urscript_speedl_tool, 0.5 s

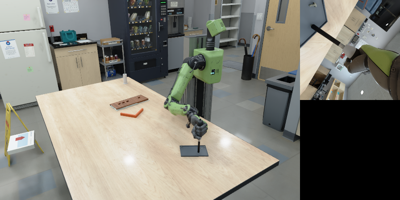R 200 631 987, -53 5 -85, 85 4 -52, 0, tips 35 64 102, 20 38 67, 5 37 67, -10 35 60. Base. Camera 778, -2 40 92, 100 4 0

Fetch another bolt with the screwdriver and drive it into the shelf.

speedl(in_tool([-0.002, 0.048, -0.008, 0.00, 0.00, 0.00]), a=5)
rq_move(255)
set_thumb([0.000, 0.000, 0.000])
set_index([0.000, 0.000, 0.000])
set_middle([0.000, 0.000, 0.000])
set_ring([0.000, 0.000, 0.000])
set_base([0.000, 0.000, 0.000])
